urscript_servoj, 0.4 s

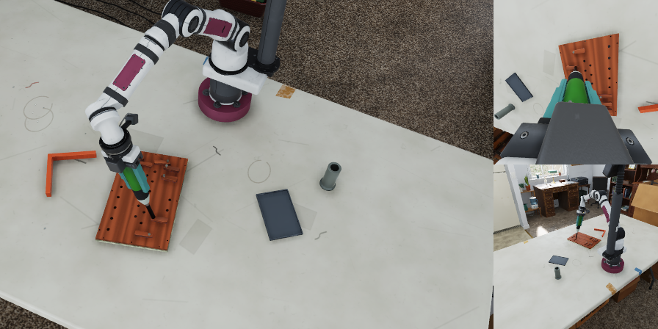R joints 12 44 71 -8 82 -42, 485 -38 162, 0 26 -96, 0 -96 -26, 34. Camera 1062 356 1255, -56 -13 -82, -37 92 11
servoj([0.2079, 0.7659, 1.2345, -0.1315, 1.4392, -0.7309])
rq_move(147)

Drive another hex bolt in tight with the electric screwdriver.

servoj([0.2865, 0.8183, 1.1767, -0.0667, 1.5265, -0.8695])
rq_move(254)
